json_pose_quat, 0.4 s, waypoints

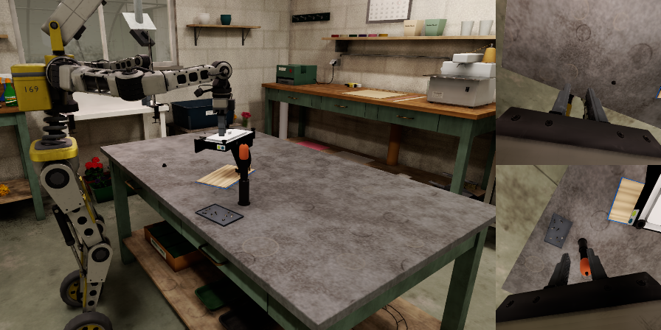R 513 -489 1038, 0 0 -100, 50 86 0, 32. L 403 243 1038, 0 0 -100, 35 -94 0, 30. Base. Camera 30 -1643 1336, 43 85 -32, 89 -45 0
{"right": {"position": [0.513, -0.489, 1.038], "rotation": [0.002, 0.260, 0.966, 0.000], "gripper": 0.032}, "left": {"position": [0.403, 0.243, 1.038], "rotation": [0.000, -0.984, -0.178, -0.002], "gripper": 0.030}, "base": [0.000, 0.000, 0.000]}

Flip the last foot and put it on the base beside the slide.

{"right": {"position": [0.513, -0.490, 1.038]}, "left": {"position": [0.414, 0.127, 0.930], "rotation": [0.002, -0.975, -0.222, -0.001]}}
